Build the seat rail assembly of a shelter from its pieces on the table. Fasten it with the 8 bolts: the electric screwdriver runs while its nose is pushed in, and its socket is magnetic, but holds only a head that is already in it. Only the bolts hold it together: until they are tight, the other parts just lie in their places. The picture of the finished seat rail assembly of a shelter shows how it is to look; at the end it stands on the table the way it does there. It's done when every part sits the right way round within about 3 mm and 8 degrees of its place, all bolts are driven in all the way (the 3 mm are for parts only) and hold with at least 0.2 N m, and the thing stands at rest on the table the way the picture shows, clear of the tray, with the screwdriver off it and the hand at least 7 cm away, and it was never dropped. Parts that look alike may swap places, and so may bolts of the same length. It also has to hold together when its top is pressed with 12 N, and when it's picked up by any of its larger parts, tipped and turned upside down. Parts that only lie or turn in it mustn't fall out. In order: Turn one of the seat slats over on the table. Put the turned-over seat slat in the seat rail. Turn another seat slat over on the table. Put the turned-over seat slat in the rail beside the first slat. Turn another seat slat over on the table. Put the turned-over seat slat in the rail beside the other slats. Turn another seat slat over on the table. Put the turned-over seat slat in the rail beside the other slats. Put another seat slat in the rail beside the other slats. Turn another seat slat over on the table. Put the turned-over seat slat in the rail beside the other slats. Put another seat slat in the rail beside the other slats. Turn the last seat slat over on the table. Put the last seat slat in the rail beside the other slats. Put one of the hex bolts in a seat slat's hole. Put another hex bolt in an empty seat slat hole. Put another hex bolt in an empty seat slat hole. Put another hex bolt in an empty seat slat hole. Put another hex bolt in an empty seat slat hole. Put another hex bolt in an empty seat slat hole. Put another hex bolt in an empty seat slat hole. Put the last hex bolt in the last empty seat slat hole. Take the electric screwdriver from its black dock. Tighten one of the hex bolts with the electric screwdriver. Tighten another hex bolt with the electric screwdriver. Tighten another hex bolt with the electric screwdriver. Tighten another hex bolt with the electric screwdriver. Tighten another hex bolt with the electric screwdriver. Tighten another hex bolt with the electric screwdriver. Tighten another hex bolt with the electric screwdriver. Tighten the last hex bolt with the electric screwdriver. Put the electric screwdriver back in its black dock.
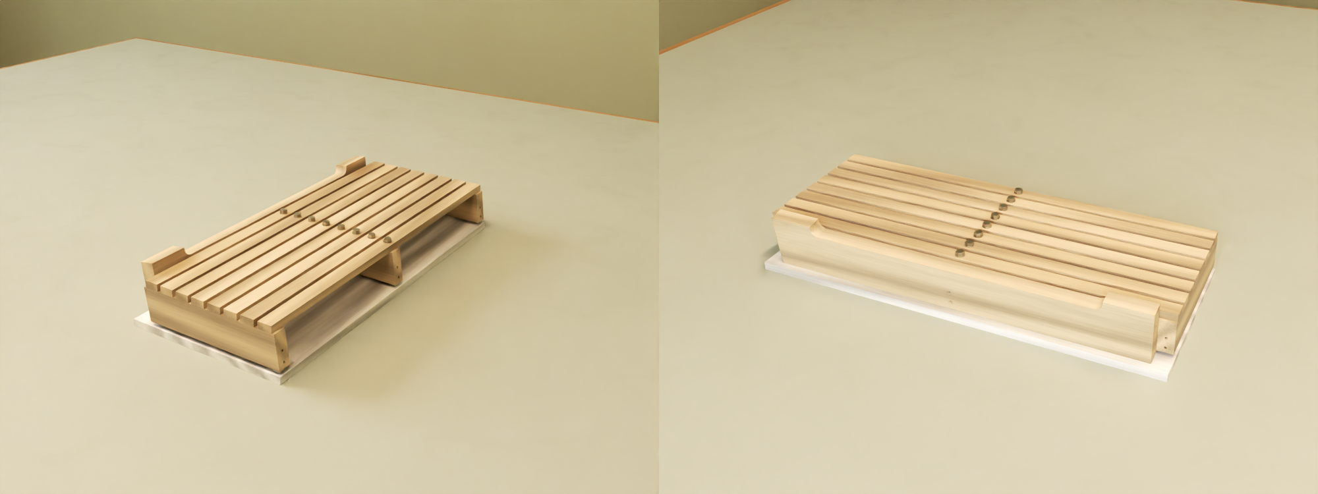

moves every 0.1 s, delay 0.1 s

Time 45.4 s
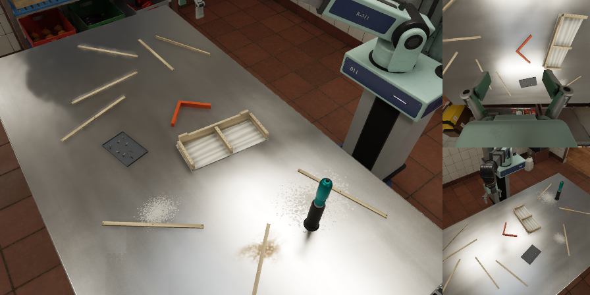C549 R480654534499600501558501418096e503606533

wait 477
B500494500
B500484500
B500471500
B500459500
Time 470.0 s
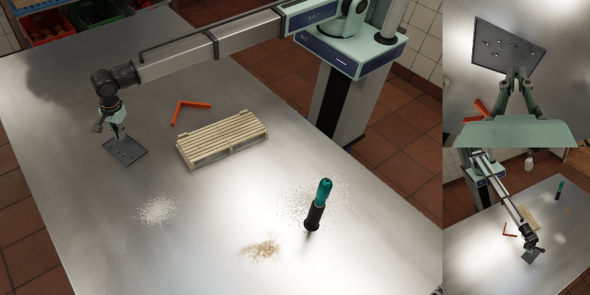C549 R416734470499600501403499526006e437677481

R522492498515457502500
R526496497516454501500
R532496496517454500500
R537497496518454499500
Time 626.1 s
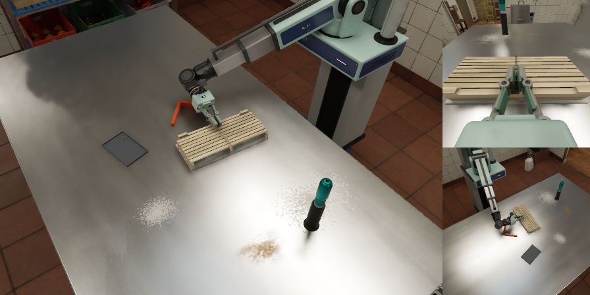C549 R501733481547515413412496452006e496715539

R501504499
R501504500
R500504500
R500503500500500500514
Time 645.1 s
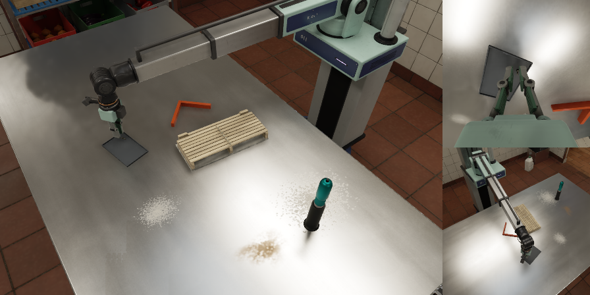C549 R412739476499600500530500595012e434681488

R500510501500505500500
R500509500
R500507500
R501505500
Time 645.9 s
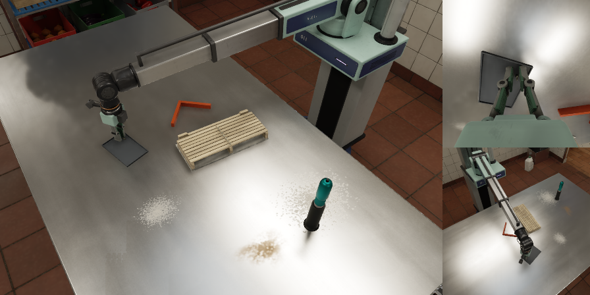C549 R412744477499600500537500593012e434685488

R500502500500500499494
hold
hold
hold
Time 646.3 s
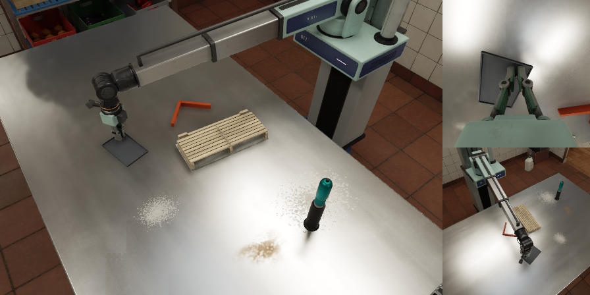C549 R412744477500600500537500593007e434685488

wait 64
R500499500
R501490501
R505479501500501500500
R515468503499502500500
R523466503498507499500
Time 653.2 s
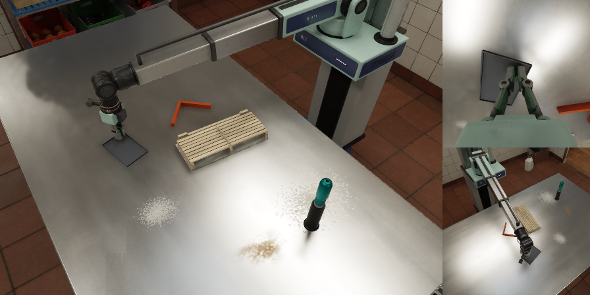C549 R413740477500600500537500593007e435680489

R524474503494520495500
R521484502491533492500
R520491501490542488500
R523494500490545486500
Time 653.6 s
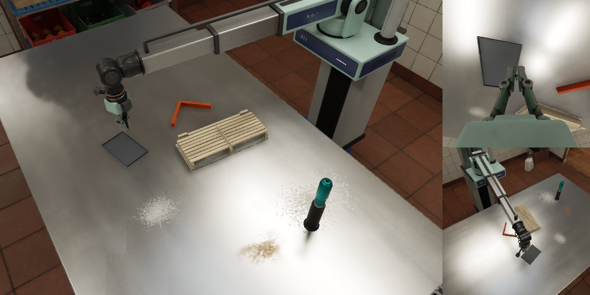C549 R421732478504600492560504580007e440674495

R528495500491545484500
R531496502492545482500
R534496503493544480500
R536495503494543478500
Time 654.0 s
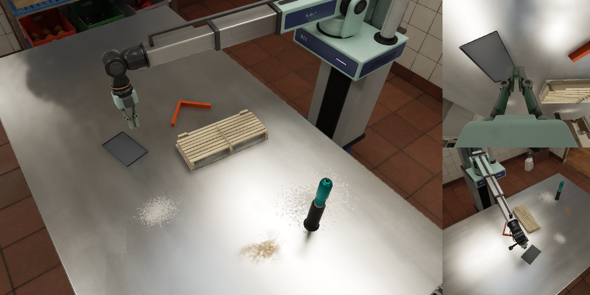C549 R429730478513597478589498545007e443674501

R537495502495542476500
R537494502496542475500
R538495503497541473500
R539495503498540471500
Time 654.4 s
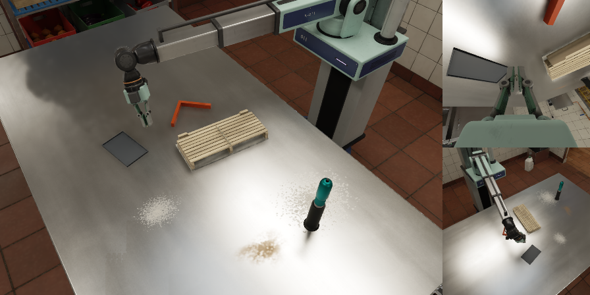C549 R441728479523590463597474497007e450676510

R539496503499538469500
R537496503500537468500
R536495504501535466500
R536495505502534465500
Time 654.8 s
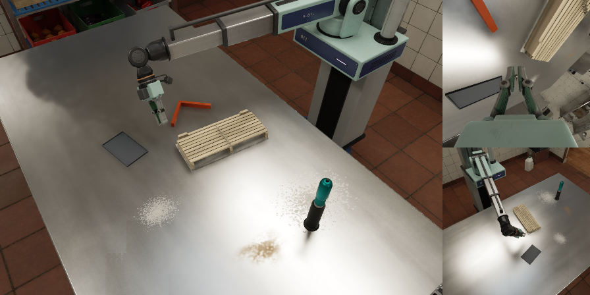C549 R455727480533578446566441454007e461681521

R536495504503532463500
R536496503503531462500
R536496503504529461500
R537497503505528460500
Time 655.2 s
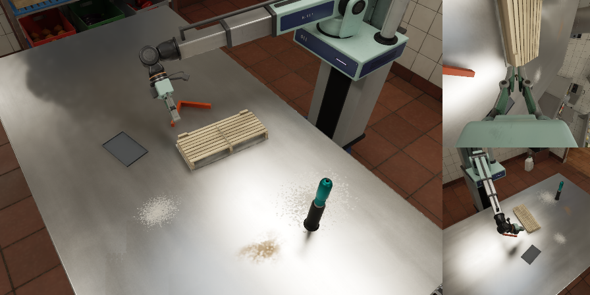C549 R467725481540564434514425436007e469687528

R537497503505526459500
R537497503505524458500
R535497503506522457500
R534496503506520456500
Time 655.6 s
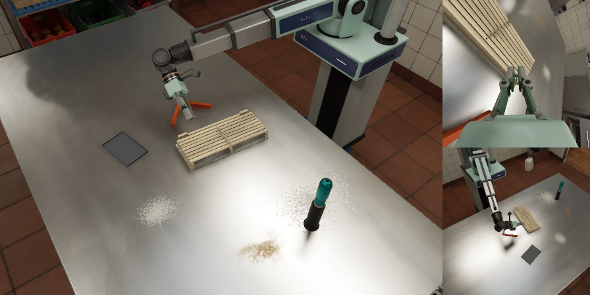C549 R480725482545547424459435436007e479694535

R533496504507517455500
R532496504507515454500
R526497503507513454500
R520500501507511458500
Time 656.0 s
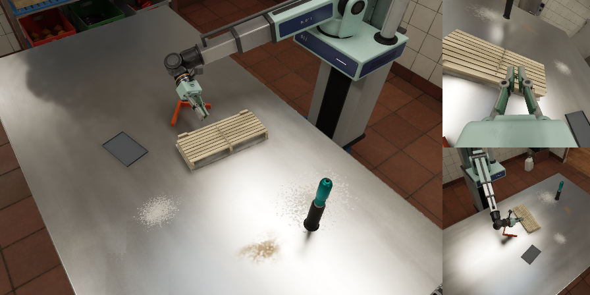C549 R491724484548528417421473445007e488702539

R519508501505507470500
R518516501503504483500
R514519501
R508516501500500498500
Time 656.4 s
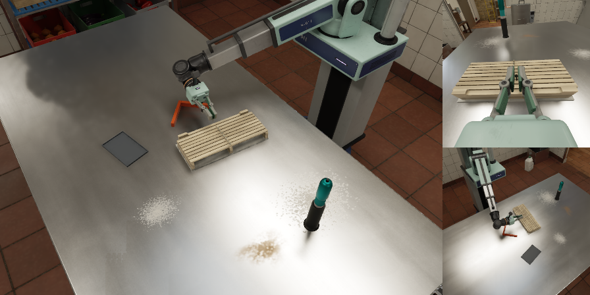C549 R498727484548516414413504452007e493710541

R503510500
hold
R500502500
hold
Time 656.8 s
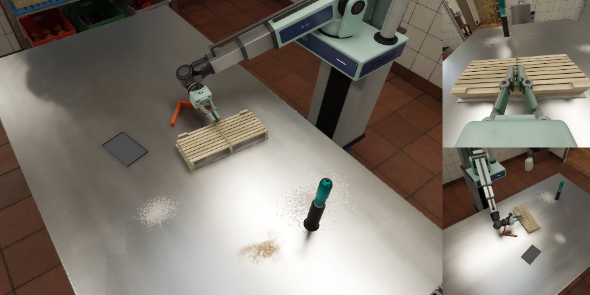C549 R499730484549516414413504451007e494712541

hold
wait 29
R500501500
R500503500500501500500
R499505501
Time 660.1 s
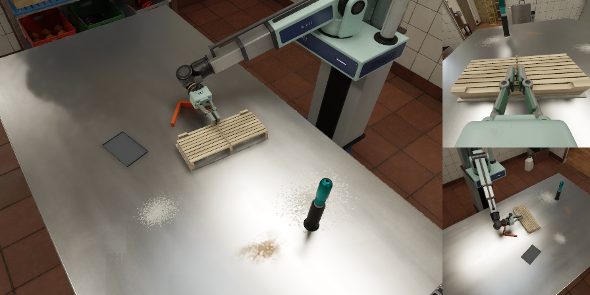C549 R499731484549516414413504451007e494713541

R499505501
R499504501
R500504500
hold
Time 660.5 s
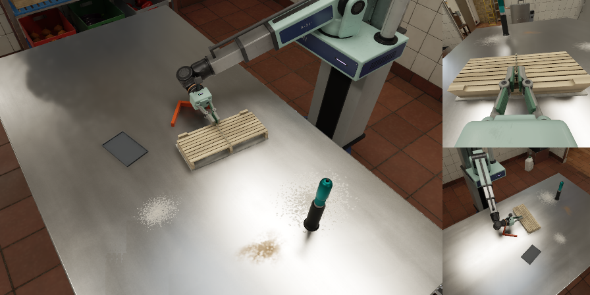C549 R499732484548516414412504452007e494714541

R501503500
hold
hold
R500502500
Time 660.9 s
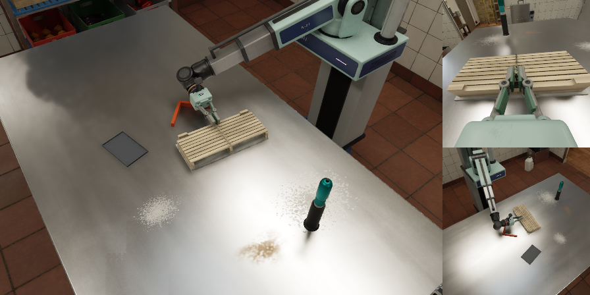C549 R499732485548516414412504452007e494714541

hold
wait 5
R499502499
R500501499
hold
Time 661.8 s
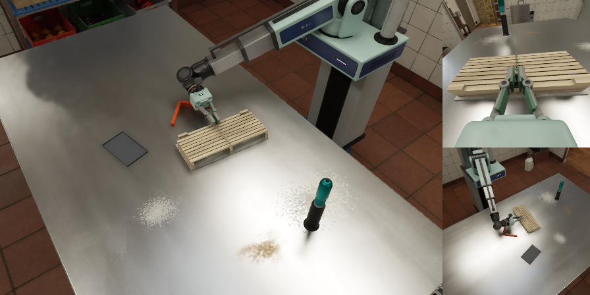C549 R499732485548515414412504452007e494715541

hold
hold
hold
hold
hold
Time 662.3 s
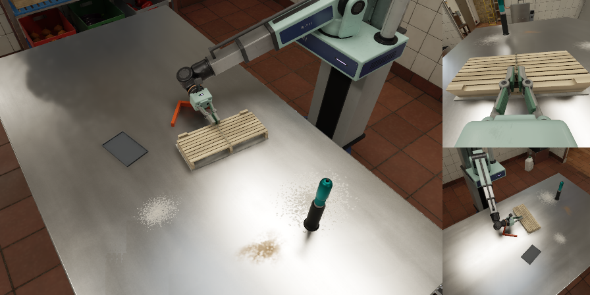C549 R499733484548516414412504452007e494714541

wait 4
R500501501
R501503501
R501504501
R500504501
hold
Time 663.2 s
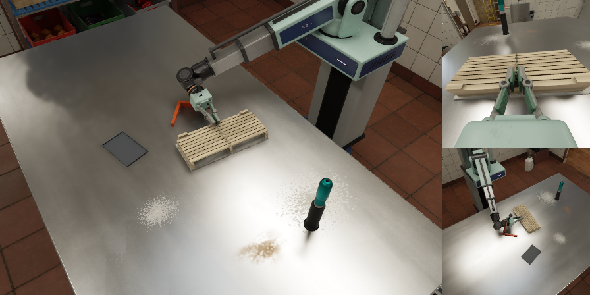C549 R499734484548516414412504452007e494715541

R500501500500500500506
hold
hold
hold
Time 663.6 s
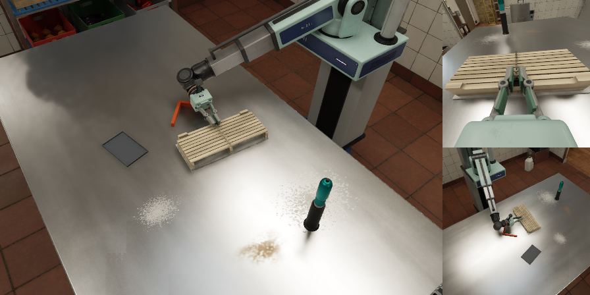C549 R499734484548516414412504452012e494716541

hold
R500497500
R500493501
R500490502
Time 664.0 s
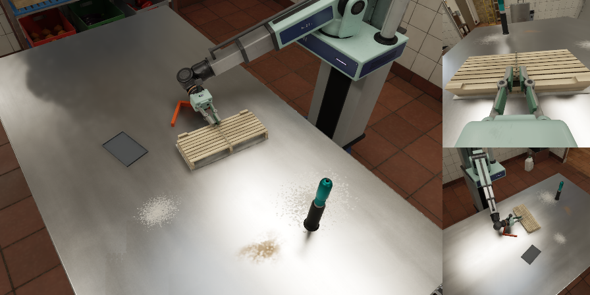C549 R499733484548516414412504452013e494715541

R500490502
R500493501
hold
hold
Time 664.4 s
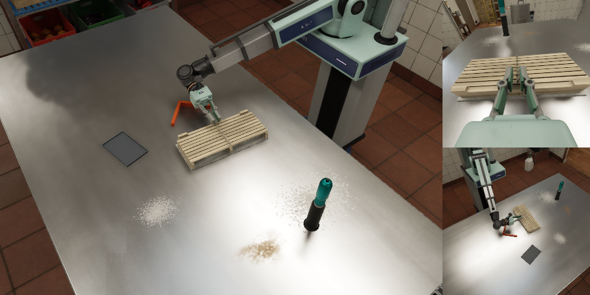C549 R499731485548516414412504452013e494713541

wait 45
R500499500
R500491499
R502480497500500500505
R506467490
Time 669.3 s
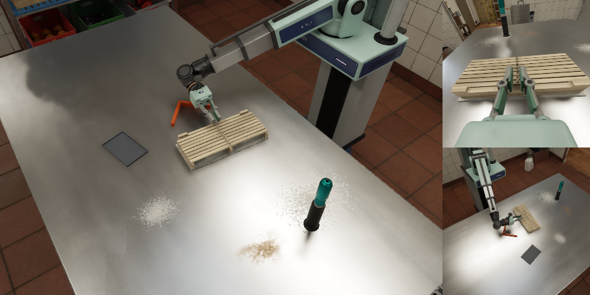C549 R499729485548516414412504452013e494710541

R510459484500499502504
R515462477502493509500
R520469473503486518503
R528475466504480526500
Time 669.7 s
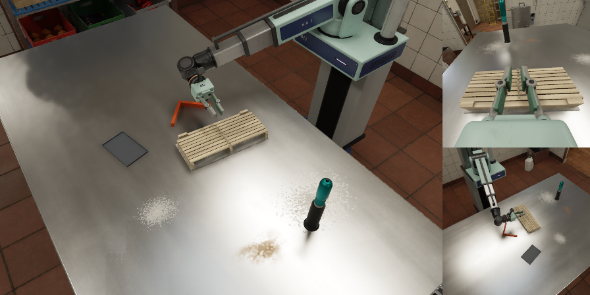C549 R503716479551520416414500448017e497696534

R536477460503476530507
R541479454503474532500
R542481452502473531504
R541481450501473530500
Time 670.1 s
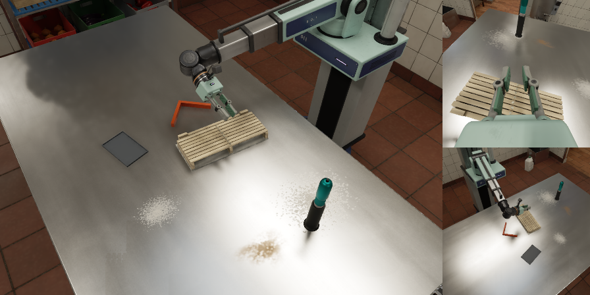C549 R513709467560540431432479429024e501683519

R540481450500472529504
R538480450500472529500
R537481451499471528504
R536480450499471527500
